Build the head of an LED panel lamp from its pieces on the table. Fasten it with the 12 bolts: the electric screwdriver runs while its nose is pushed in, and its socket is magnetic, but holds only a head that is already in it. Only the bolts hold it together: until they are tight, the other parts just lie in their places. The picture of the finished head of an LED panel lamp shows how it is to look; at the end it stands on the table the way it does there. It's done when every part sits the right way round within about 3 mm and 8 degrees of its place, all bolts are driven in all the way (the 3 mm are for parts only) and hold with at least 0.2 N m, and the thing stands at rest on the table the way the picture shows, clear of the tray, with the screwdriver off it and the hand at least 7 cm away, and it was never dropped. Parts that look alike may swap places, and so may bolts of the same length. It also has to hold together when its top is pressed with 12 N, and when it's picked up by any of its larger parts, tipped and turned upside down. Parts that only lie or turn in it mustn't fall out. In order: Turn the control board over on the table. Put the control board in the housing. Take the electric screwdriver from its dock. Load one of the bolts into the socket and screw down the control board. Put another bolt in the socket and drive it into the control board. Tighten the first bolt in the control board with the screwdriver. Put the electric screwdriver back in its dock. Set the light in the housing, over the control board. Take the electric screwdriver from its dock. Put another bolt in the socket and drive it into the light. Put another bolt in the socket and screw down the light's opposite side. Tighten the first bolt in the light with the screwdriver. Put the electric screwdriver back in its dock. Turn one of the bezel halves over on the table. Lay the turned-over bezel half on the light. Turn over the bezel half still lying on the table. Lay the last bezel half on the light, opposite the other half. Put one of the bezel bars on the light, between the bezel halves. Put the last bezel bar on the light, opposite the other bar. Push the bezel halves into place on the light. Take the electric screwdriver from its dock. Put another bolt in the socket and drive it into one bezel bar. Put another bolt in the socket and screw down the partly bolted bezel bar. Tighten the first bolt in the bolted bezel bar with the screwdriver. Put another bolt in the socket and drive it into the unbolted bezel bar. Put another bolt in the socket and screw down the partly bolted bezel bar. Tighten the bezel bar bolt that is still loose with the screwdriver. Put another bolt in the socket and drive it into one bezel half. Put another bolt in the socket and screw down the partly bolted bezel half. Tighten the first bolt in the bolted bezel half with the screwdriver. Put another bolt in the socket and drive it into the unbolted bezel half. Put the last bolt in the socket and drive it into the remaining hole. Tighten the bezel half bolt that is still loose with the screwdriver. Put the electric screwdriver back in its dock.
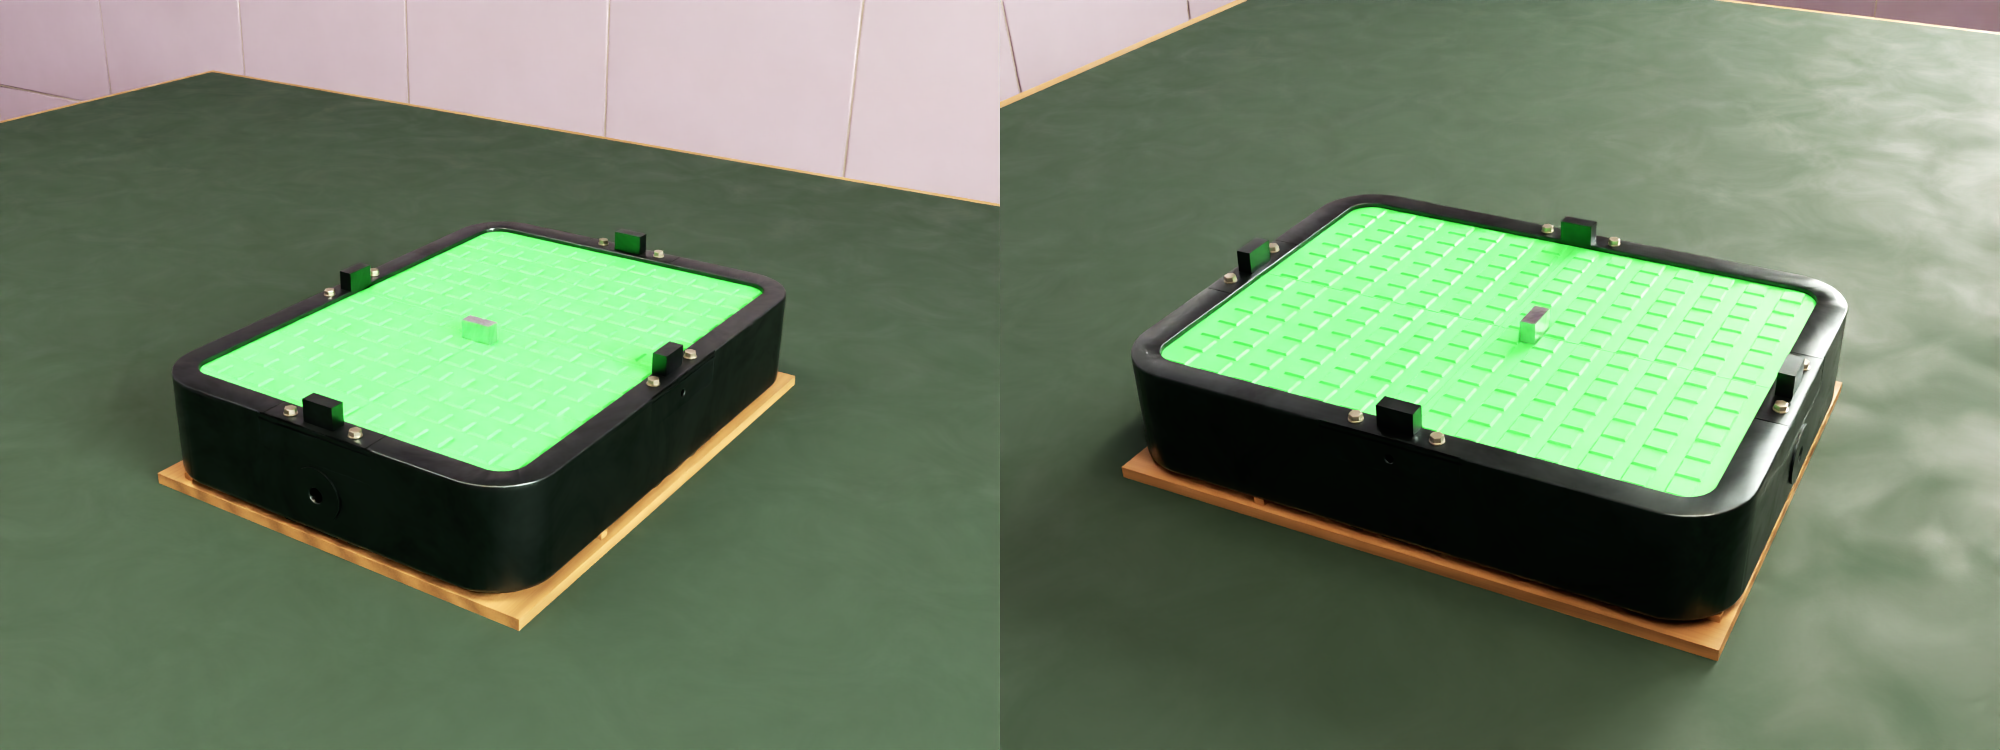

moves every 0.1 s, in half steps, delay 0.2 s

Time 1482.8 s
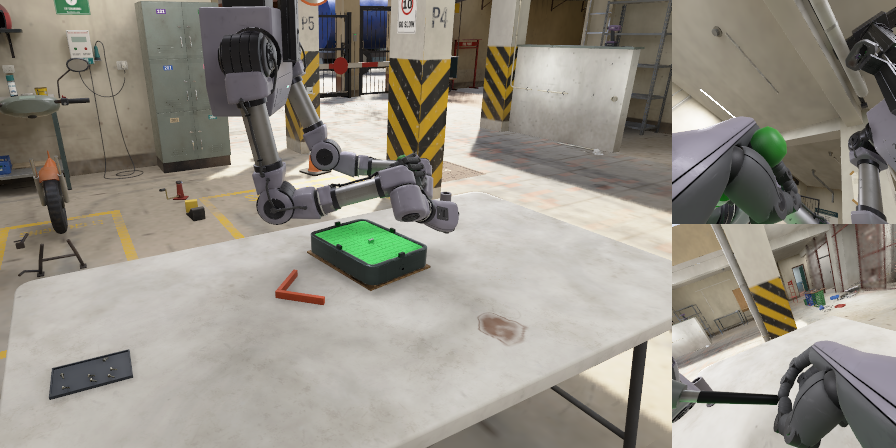C522 R563620565502557582600498499000t516541608i521551609m505544565r488542558l473539553e457600538 L531589582422490439456579543000t515477624i519470616m505457577r489461575l473464573e484593636

R503502497498502500500
R503504497m500500502r500499501l500500501
R503504497498500500500
Rr500499501
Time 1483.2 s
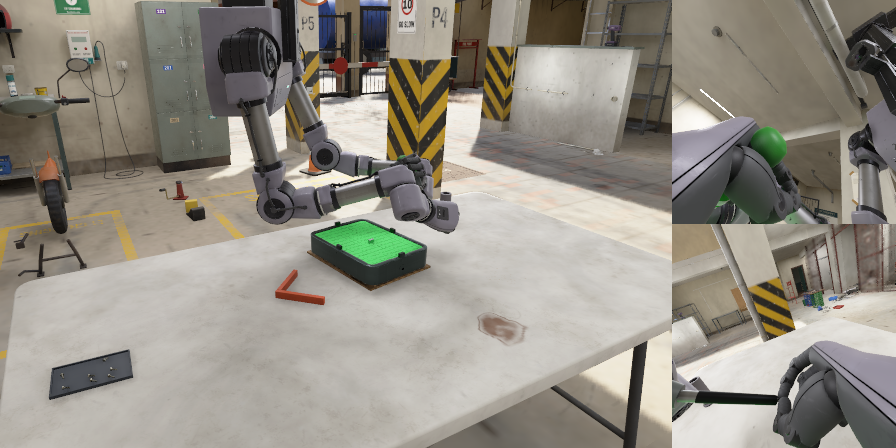C522 R563620564503558581600498498000t516540608i521551609m505544567r488542559l473539554e457600538 L531589582421490439456579543000t515477624i519470616m505457577r489461575l473464573e484593636

Rr500500501l500499501
hold
Rm500500501r500500501
hold
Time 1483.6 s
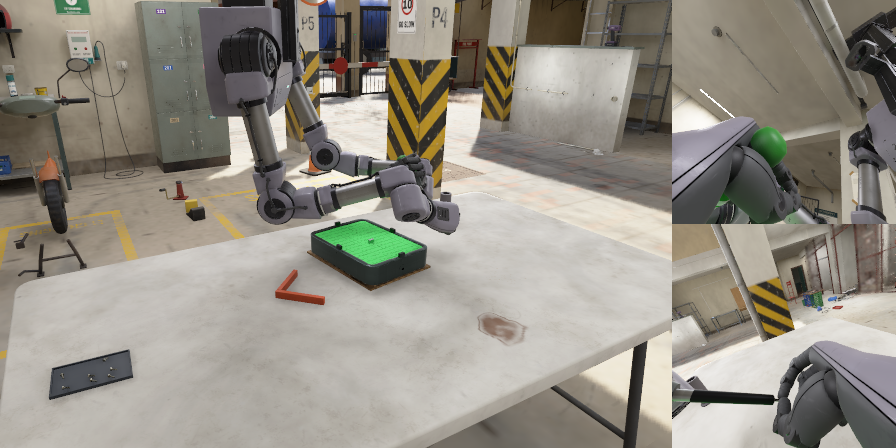C522 R563621564503559581600498498000t516539608i521551609m505544568r489541560l473538555e457599538 L531589582422490439456579543000t515477624i519470616m505457577r489461575l473464573e484593636

hold
hold
hold
hold
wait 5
